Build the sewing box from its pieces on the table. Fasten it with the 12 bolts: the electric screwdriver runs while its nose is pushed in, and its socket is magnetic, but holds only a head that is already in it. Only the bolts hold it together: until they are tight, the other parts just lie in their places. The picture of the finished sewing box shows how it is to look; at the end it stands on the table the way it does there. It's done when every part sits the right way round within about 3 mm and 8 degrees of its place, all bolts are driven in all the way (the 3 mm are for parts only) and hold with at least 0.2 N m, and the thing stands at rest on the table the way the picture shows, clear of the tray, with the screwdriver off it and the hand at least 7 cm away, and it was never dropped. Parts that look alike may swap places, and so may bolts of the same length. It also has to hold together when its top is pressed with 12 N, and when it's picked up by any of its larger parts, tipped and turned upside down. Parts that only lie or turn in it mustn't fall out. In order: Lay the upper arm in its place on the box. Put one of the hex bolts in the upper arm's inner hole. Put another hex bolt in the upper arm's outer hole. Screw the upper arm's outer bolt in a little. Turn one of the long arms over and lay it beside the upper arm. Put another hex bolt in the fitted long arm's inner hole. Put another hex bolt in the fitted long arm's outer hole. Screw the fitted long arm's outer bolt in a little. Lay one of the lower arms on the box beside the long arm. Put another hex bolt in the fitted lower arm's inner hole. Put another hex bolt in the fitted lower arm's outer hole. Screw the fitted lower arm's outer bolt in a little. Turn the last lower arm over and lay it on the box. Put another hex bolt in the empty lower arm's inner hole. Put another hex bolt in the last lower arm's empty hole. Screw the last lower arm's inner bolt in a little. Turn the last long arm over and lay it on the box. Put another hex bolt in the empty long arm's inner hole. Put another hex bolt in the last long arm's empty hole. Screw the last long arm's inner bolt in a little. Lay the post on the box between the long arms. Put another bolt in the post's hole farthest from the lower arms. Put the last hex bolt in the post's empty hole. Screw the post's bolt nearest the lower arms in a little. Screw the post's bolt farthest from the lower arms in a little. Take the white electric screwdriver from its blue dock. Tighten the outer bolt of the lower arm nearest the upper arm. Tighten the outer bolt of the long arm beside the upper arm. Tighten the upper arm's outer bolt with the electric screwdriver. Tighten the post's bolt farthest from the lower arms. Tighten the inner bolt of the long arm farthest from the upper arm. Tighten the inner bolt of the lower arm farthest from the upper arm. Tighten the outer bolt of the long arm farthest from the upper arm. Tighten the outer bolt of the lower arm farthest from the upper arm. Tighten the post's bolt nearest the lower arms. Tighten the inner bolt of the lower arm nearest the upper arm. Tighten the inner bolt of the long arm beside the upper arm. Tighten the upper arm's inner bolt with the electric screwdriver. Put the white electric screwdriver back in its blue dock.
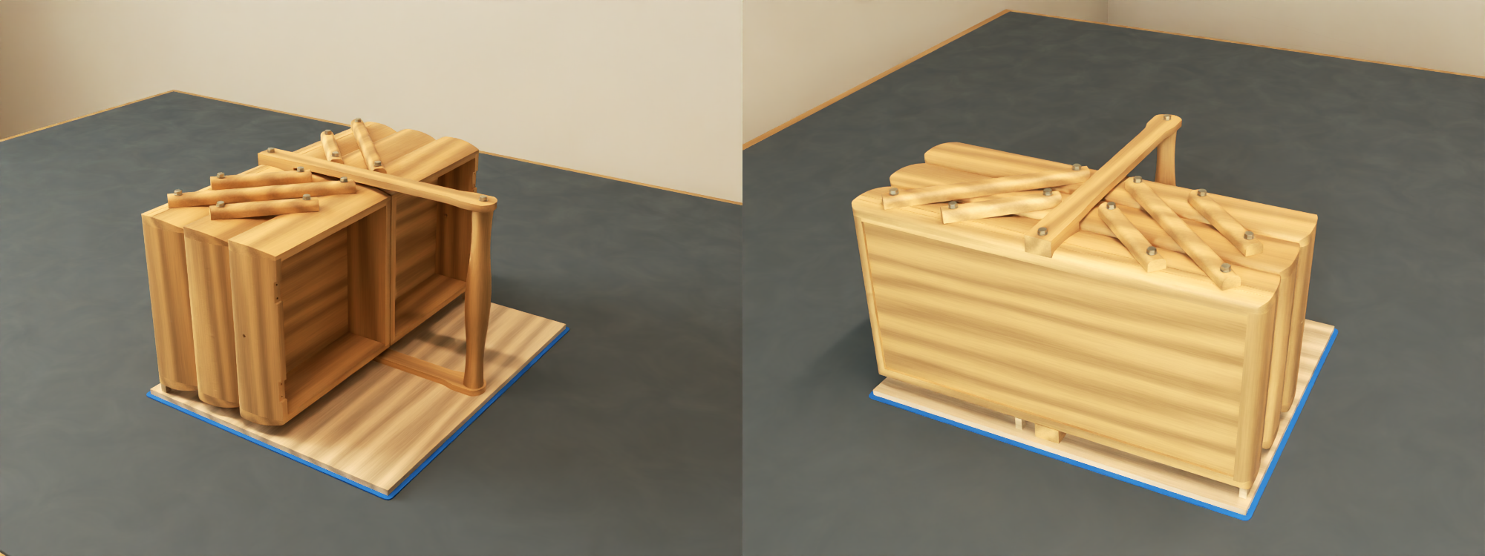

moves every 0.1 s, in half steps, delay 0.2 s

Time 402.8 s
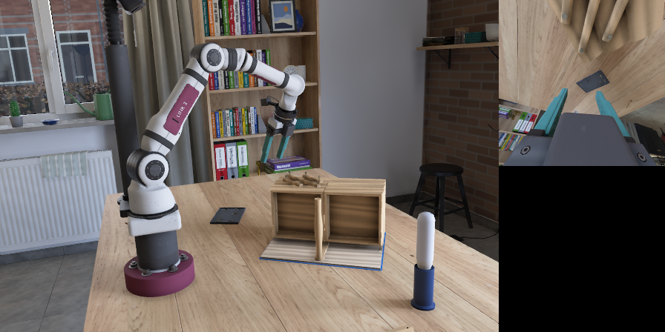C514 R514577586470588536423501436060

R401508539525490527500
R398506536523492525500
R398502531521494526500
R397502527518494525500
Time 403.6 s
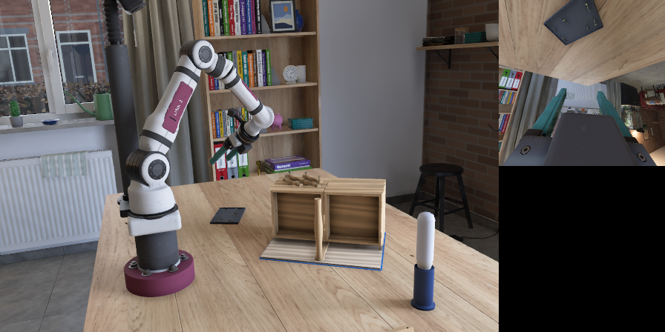C514 R472580601441558556430498428060

R395516511509498518500
R396516508507498517500
R400520507505498513500
R400526503504498511500
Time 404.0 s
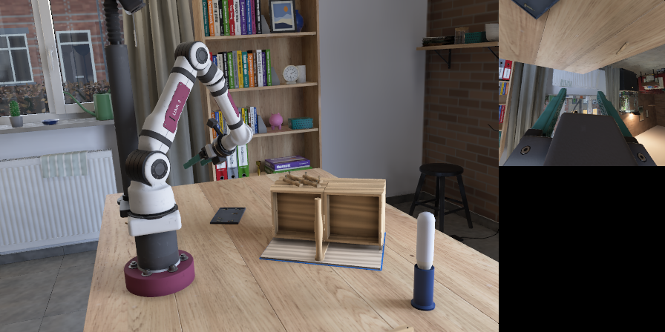C514 R450583604433545559431494428060

R398528497503496507500
R396532491501496504500
R396536487500496500500
R401542483501494497500
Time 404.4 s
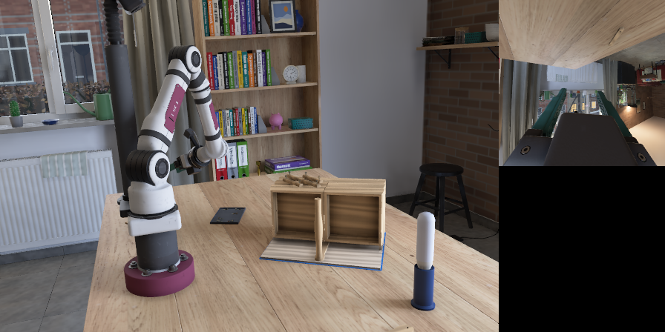C514 R429588604430539560433491426060

R407550483502494493500
R415560482499494487500
R426570480498496484500
R441576482496498484500
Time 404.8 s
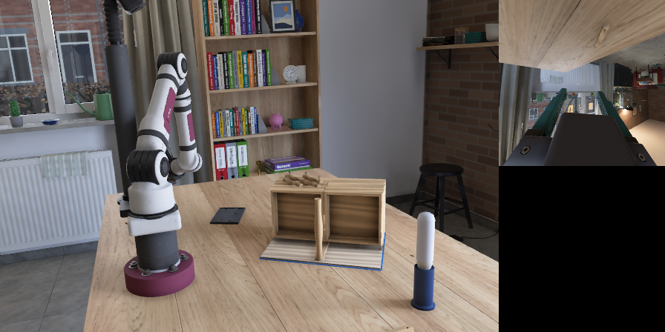C514 R409597602429541558435494424060

R463576489494500485500
R483566494495502487500
R495550498496502491500
R500534500
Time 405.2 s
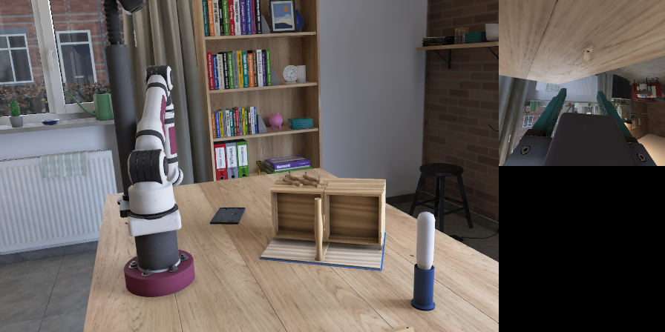C514 R399613599434550556435500424060

R502516499
hold
hold
hold
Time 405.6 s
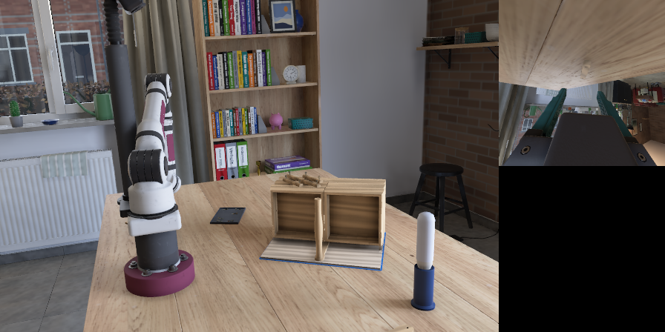C514 R398618599436552556435501424060

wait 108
R500502500500500500466
R500520500
R500540500500502500500
R500542500
R500532500499504498500
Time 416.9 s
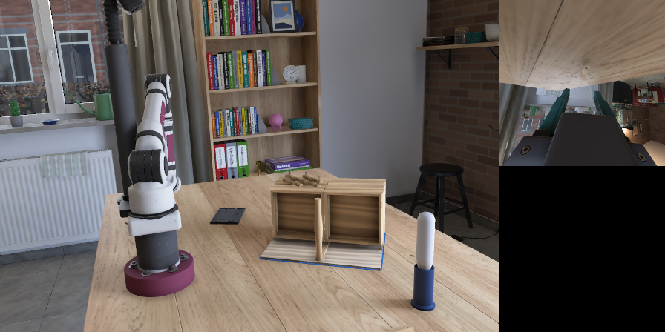C514 R398620599436552556435501424040

R500520500
R497514499500502500500
R500510500
R502508499
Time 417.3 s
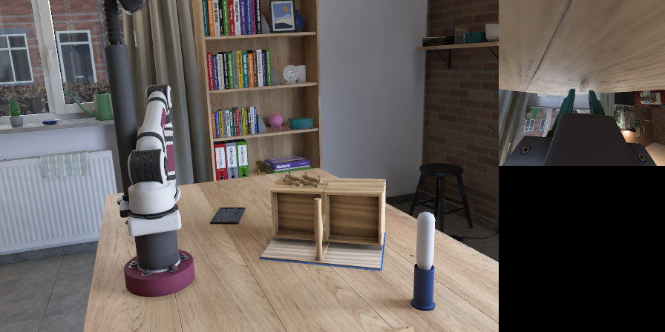C514 R398627599437553557433501426026

hold
hold
R500500500500500500474
hold
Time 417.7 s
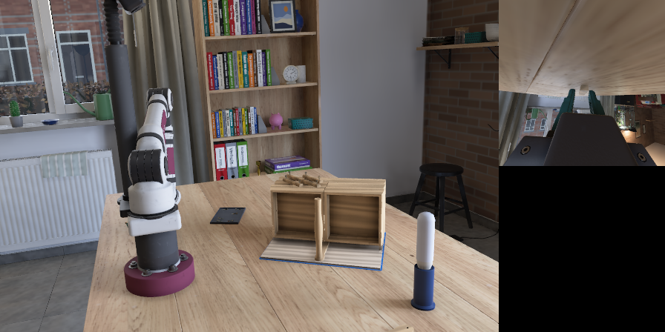C514 R398629599437553558433501426026

hold
hold
hold
hold
hold
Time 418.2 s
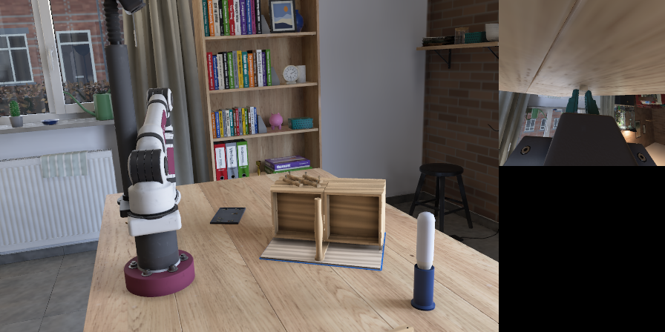C514 R398629599437553558433501426011

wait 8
R505486502
R512468504
R524464508495500509500
R535472512489502521500
R541480516486498529500
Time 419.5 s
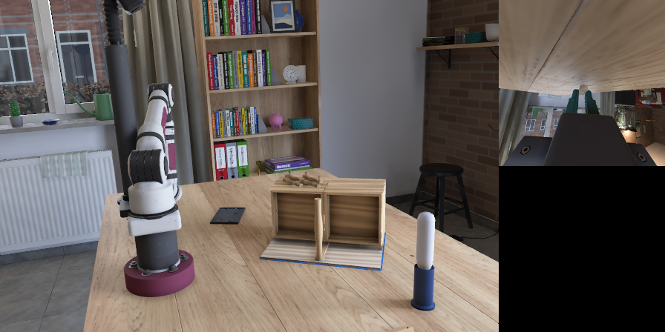C514 R400624599437553557433500426011

R543486517484494530500
R545488517482488526500
R547488516484482519500
R548490513487474510500
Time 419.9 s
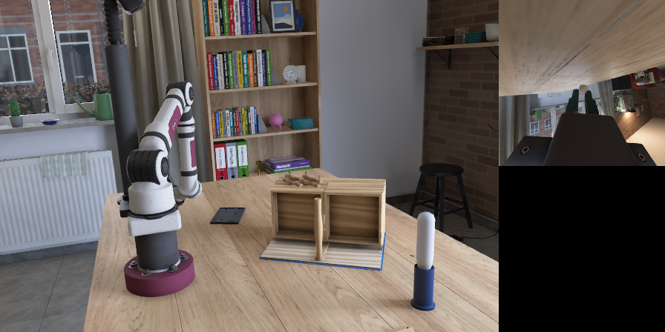C514 R409621602426545550437478426011

R547492512487470501500
R543494511487468490500
R539496513489468483500
R537498513491472478500
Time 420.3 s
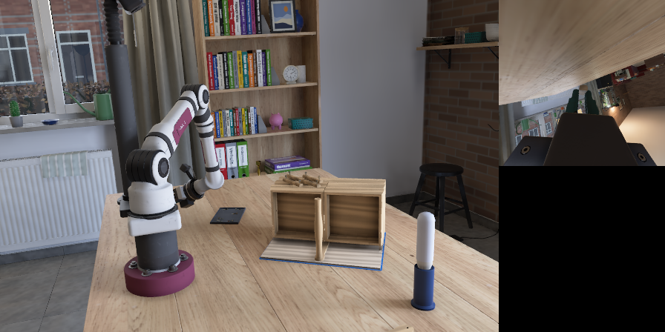C514 R419619605416545530453467418011

R534500510492474475500
R531500507491476471500
R528500506490478469500
R526500507492480469500
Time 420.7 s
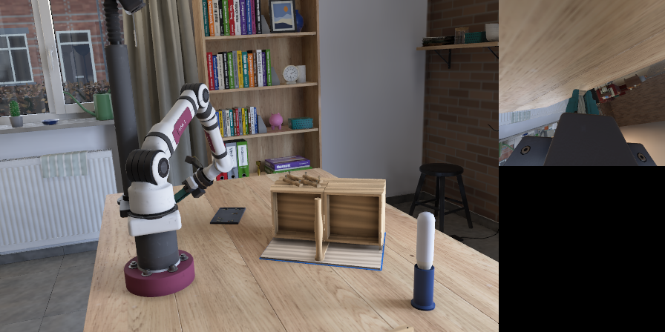C514 R427618608420560509466468412011

R526500507491482467500
R526500505491484467500
R527502504493484466500
R527502504493486466500
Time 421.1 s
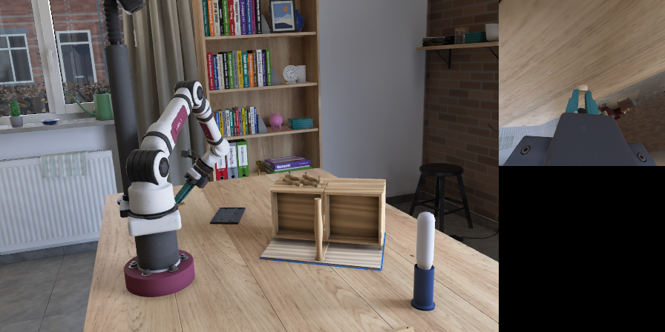C514 R432618609434575495471469410011

R526500507492488464500
R524498508494490464500
R526498507496490463500
R526498507496492463500
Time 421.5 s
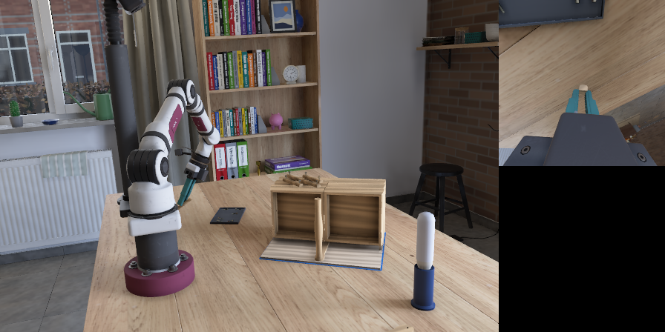C514 R439618610458589484473471408011

R526500505495492461500
R525502503495492461500
R525502503498494462500
R525502503498494462500
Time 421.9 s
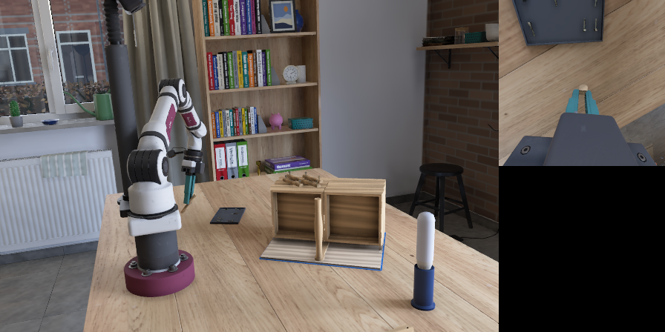C514 R444618611485597479471476407011

R524500501500494461500
R524500501501494463500
R523500504503492463500
R523502504503492463500
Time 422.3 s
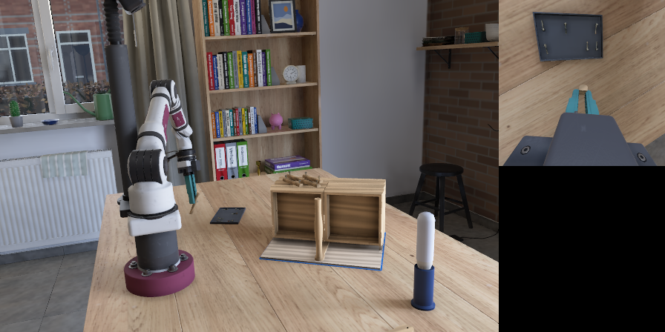C514 R449618612509597478469482406011

R524502506503492463500
R519502505504494466500
R515502505504492473500
R517504504503494481500
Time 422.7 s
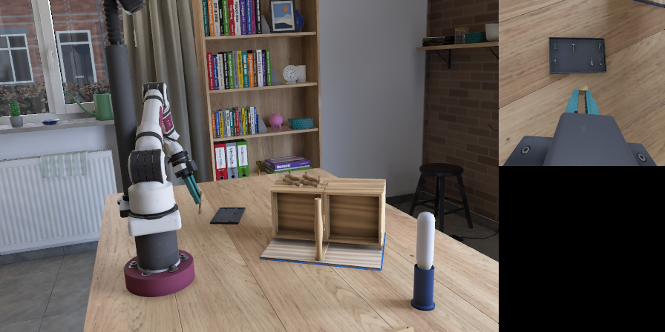C514 R455618613539590482471493404011

R517506504502498489500
R511506502
R504502500
R500500500500498500500
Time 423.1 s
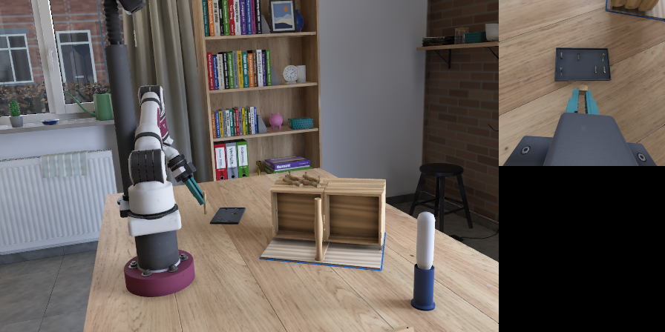C514 R458619614550585485474499404011

hold
hold
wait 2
R500504500
R500506500
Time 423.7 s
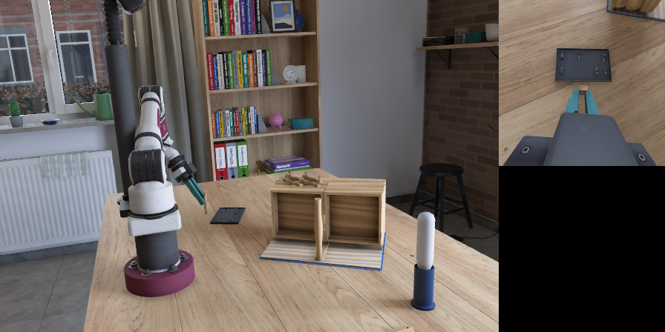C514 R458619614551585486475499403011

R499506498
R499506498
R500506500
R500504500
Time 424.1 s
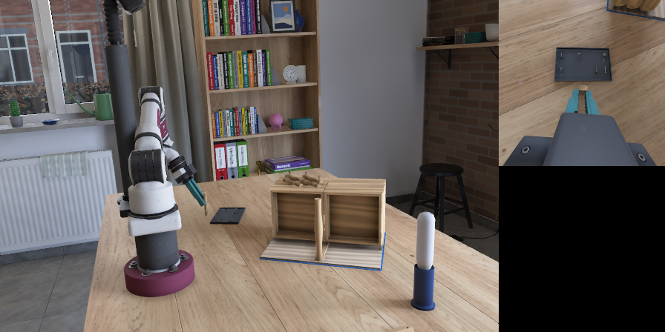C514 R458620614551585486475499403011

R500502500
hold
hold
R500502500
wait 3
R500502500500500500519
hold
